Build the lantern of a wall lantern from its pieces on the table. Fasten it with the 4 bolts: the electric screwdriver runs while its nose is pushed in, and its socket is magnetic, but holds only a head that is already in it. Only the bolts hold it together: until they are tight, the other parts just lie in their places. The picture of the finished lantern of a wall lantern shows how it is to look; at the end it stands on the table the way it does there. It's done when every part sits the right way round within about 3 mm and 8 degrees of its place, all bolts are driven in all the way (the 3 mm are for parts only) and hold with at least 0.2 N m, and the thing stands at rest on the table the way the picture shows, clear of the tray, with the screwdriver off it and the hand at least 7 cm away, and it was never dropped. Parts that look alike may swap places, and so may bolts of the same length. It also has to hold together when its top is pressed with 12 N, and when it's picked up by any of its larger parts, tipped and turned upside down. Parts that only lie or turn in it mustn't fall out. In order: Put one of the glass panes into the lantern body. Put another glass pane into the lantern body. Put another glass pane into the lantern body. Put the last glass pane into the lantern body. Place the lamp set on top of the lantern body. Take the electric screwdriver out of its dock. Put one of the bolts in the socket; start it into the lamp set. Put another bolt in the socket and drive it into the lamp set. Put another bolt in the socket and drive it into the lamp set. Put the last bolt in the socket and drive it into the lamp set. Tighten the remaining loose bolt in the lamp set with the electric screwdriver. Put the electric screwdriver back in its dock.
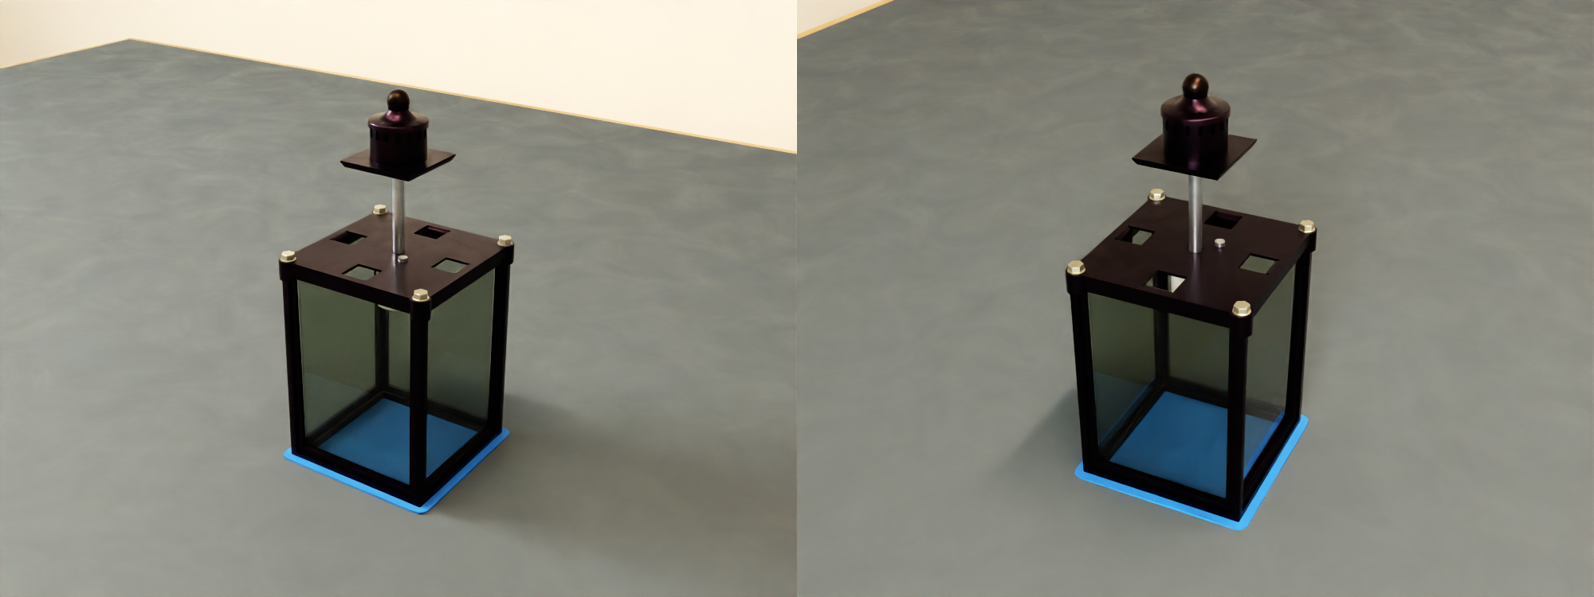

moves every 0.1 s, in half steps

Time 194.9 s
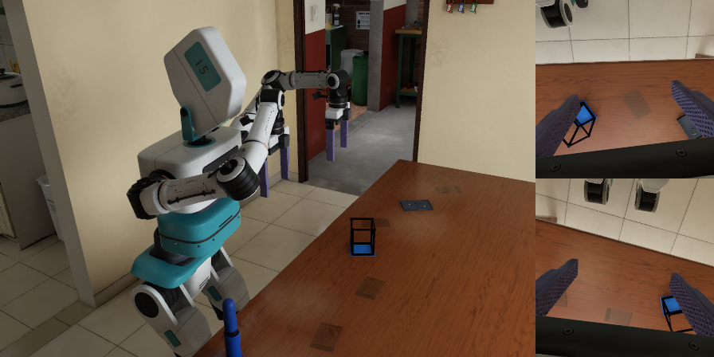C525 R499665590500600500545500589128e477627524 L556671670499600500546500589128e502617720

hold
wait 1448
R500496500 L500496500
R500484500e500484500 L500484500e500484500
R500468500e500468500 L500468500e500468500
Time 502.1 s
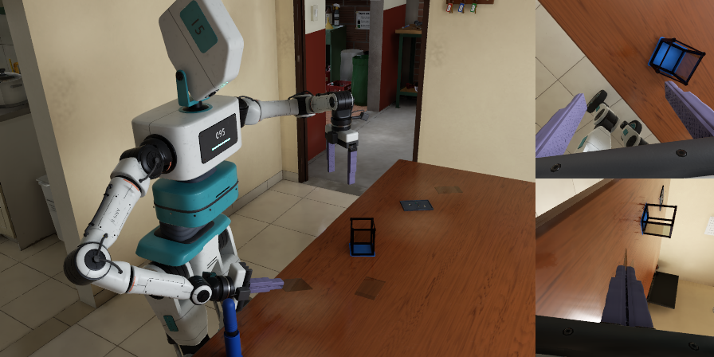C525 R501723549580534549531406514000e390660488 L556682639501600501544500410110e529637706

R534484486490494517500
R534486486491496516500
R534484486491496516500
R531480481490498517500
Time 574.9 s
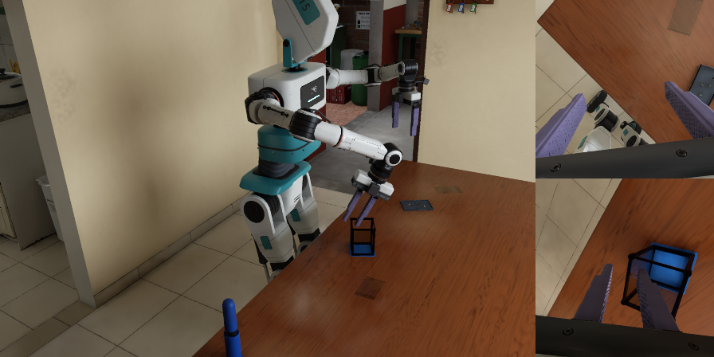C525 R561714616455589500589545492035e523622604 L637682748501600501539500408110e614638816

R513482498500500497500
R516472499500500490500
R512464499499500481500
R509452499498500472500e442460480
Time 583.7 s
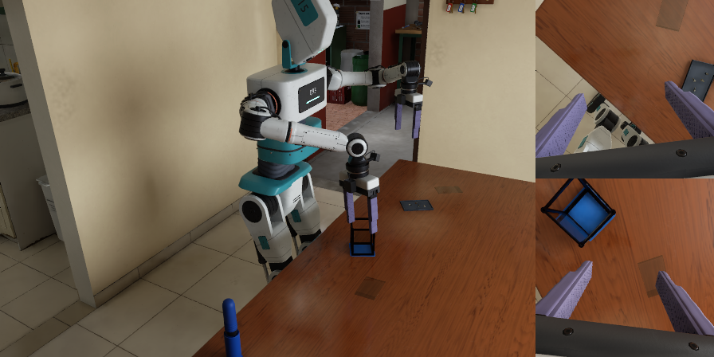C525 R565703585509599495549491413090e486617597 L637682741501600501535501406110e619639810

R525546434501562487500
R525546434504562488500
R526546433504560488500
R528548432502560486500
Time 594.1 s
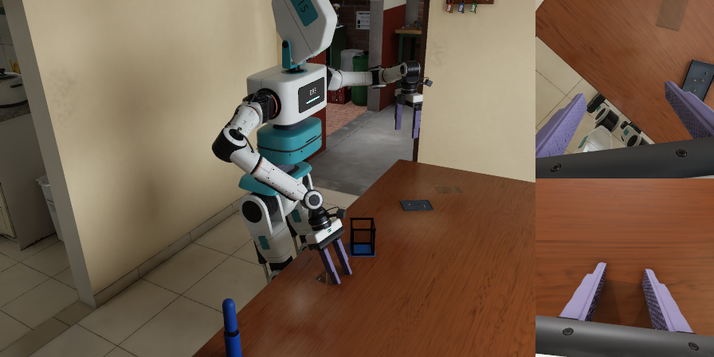C525 R546738571531590469429500429052e466633599 L637682741501600501535501406110e619639810

R443506540501548502500
R446506545500550500500
R449506550500550500500
R454504556501548502500
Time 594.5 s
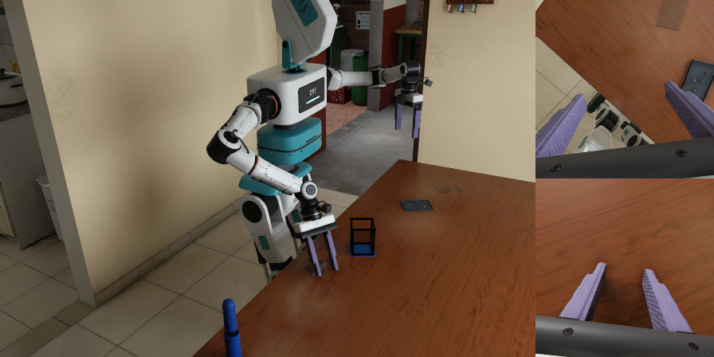C525 R535738581518589459409500459052e461634600 L637682741501600501535501406110e619639810

R459504560504548502500
R468504559503546500500
R474504554503542500500
R482504544501532502500e533506494
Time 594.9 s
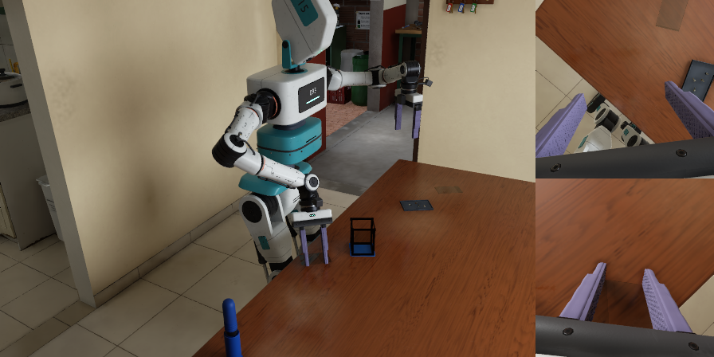C525 R528738592504590456401500490052e465637599 L637682741501600501535501406110e619639810

R488504532501522502500 Le498498501
R495504518503512500500
hold
R499504506
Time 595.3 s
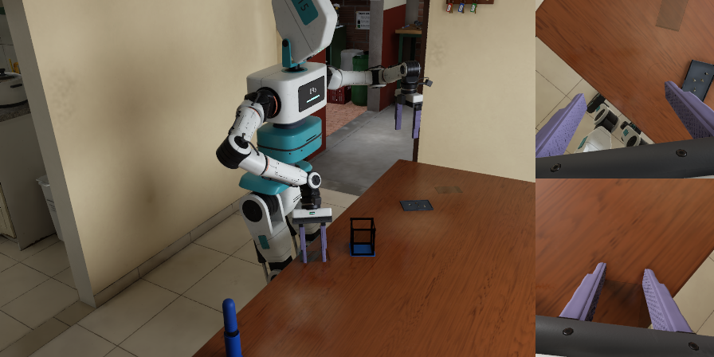C525 R527738595501590456400500497052e468638599 L637682741501600501535501406110e619639810

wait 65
R499504506
R500504517
R499504530e515502497
R500504539
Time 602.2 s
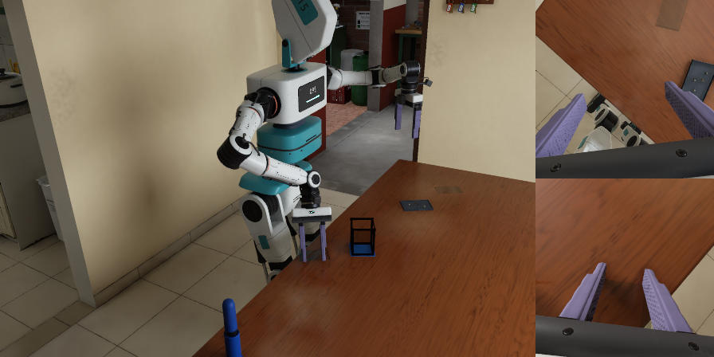C525 R527738597501590456400500498052e470638598 L637682741501600501535501406110e619639810

R501506543
R499506544
R499506544
R499502537
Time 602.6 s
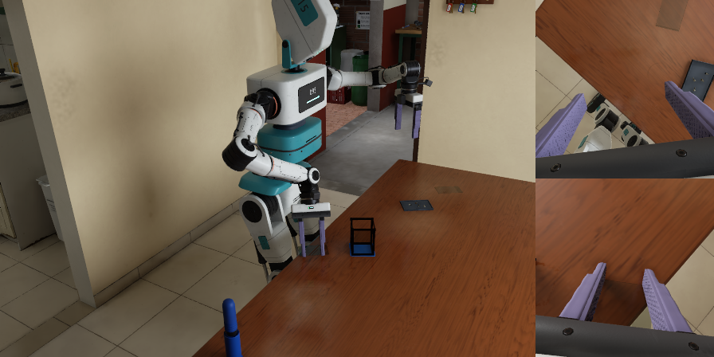C525 R527738605501590456400500498052e473640598 L637682741501600501535501406110e619639810

R499498530
R499490513
R500482497500500500472
R500470493501500502500
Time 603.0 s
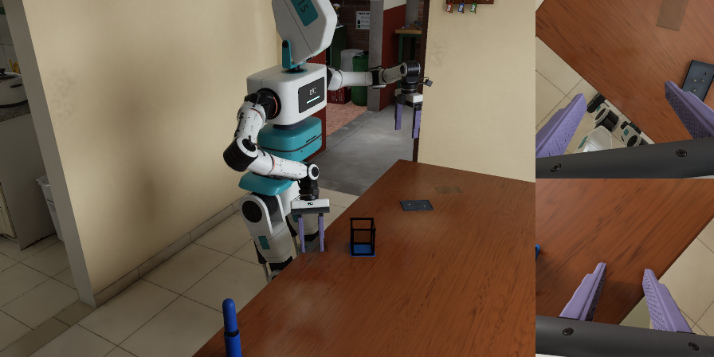C525 R527736609501590456400500497052e473640598 L637682741501600501535501406110e619639810

R499460496504502502500
R495470503517508507500
R488490514535516515500
R486504522544524518500
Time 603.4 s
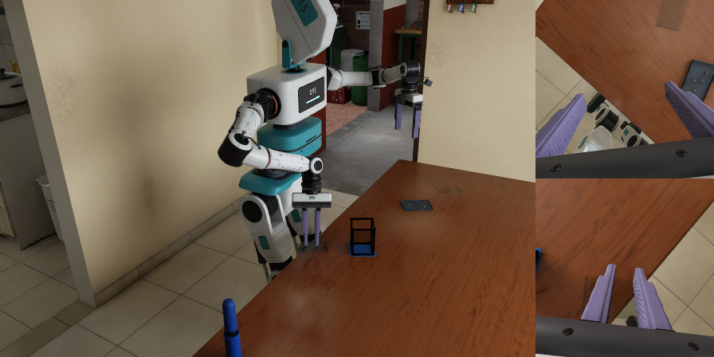C525 R525730609493595469400493503024e470636598 L637682741501600501535501406110e619639810

R489508530549530517500e508488497
R492504537552534515500 Le500494503
R495498542550536512500
R502494545549540507500
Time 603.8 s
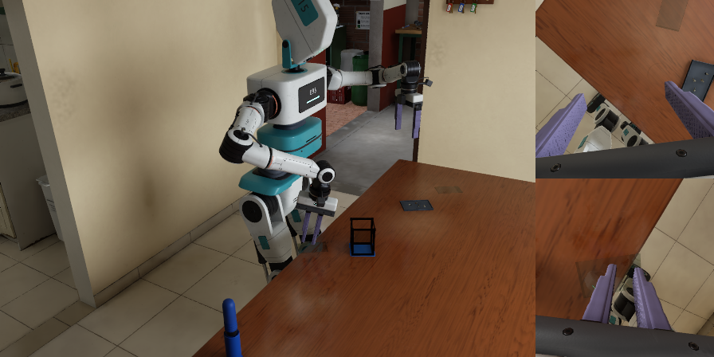C525 R524731617479597510405477522024e471634598 L637681741501600501535501406110e619638810

R505488545547544504500
R510480546545546498500
R514476549543546495500
R515476546543546495500
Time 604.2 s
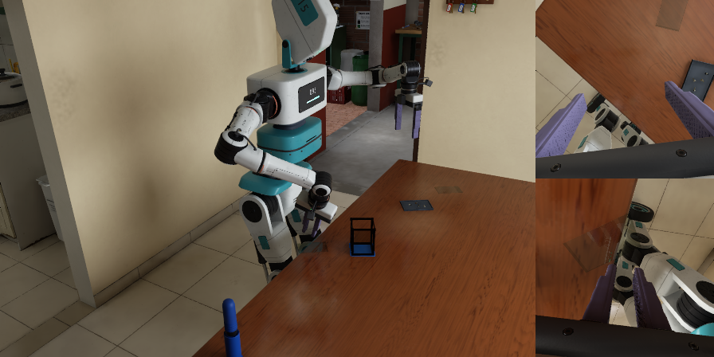C525 R526727628489587548417466543024e466635599 L637682741501600501535501406110e619638810

R514474541544546494500
R515472539544544494500
R512472535545544495500
R510474532547542497500
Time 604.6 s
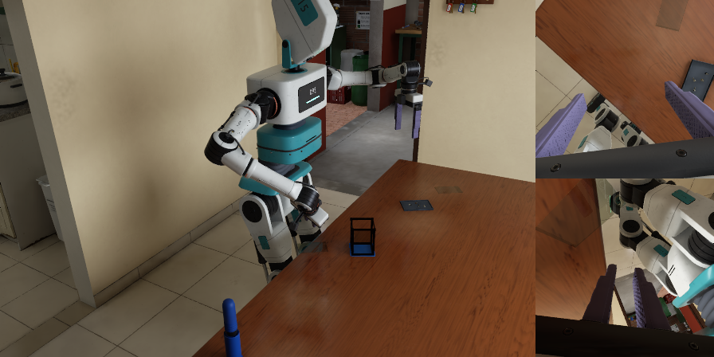C525 R529720636513566574432452556024e458636601 L637682741501600501535501406110e619638810

R507476527548540498500
R503478522550538502500
R499480516551538503500
R495488506549540505500
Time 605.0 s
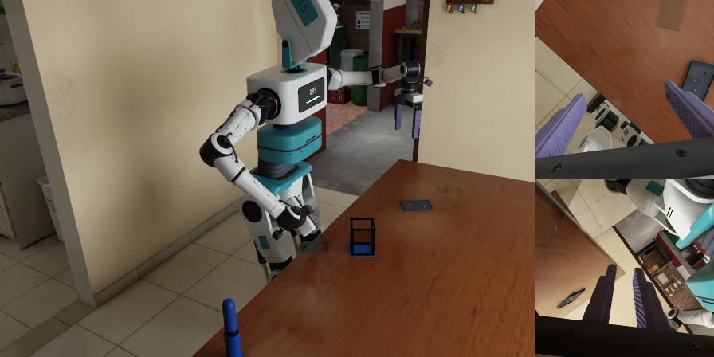C525 R530715641537536585450430551024e455638603 L637682741501600501535501406110e619638810

R490496500549540507500
R484504494547542508500
R479510488544544511500
R476518480541546510500
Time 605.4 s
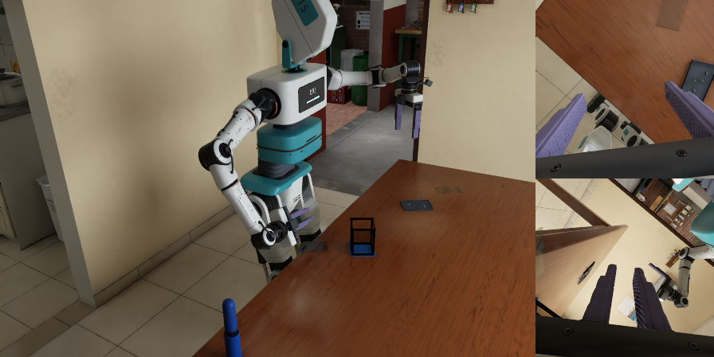C525 R527716639563510577470412536024e454643604 L637682741501600501535501406110e619638810

R474526477540548511500
R471534469535550512500
R468538464532552512500
R467540460528554509500
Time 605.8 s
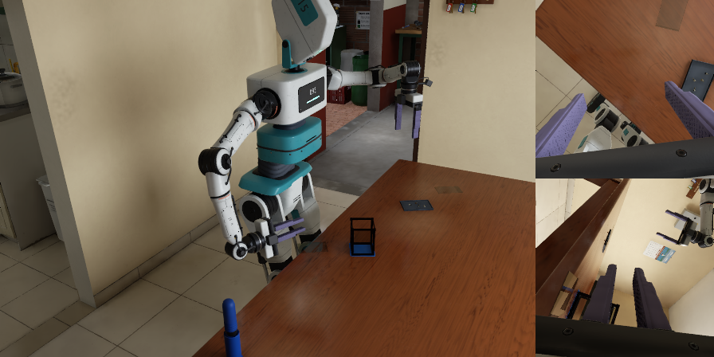C525 R520723632587499550488402518024e452650607 L637682741501600501535501406110e619638810

R467540460526556509500
R469538463520550508500e497536517
R473534468516544506500
R479528473512534504500
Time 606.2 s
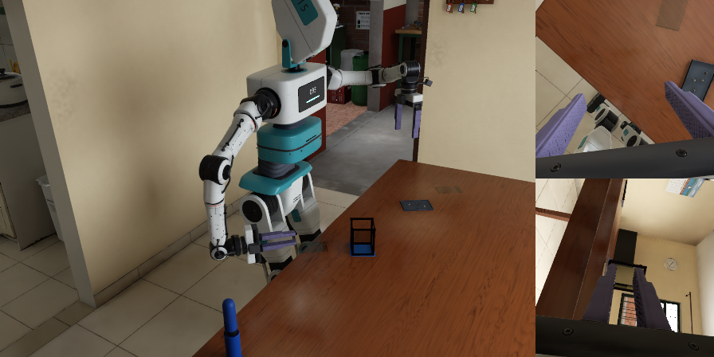C525 R513731624599499514498400504024e451658610 L637682741501600501535501406110e619638810

R485520481509524503500
R492510489504514502500
hold
R500500500
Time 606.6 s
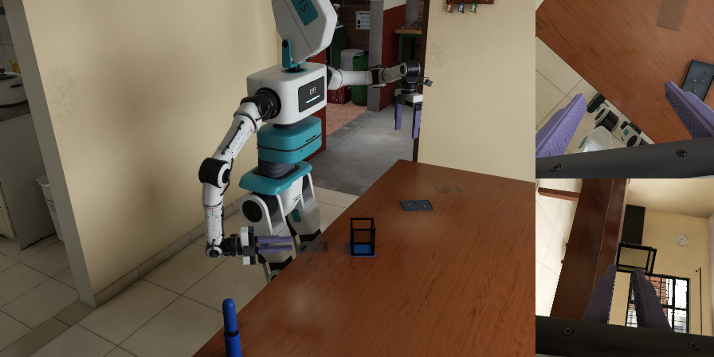C525 R511734621600500502500400500024e451660612 L637682741501600501535501406110e619638810

hold
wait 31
R503502500
R510510500502500499500
R517518500502498499500
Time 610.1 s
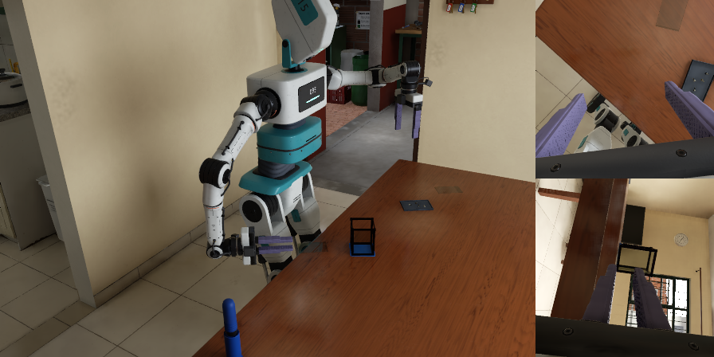C525 R512735621600499502499400500024e451662612 L637682741501600501535501406110e619638810

R520518501
R520512501
R517508500
R516504501
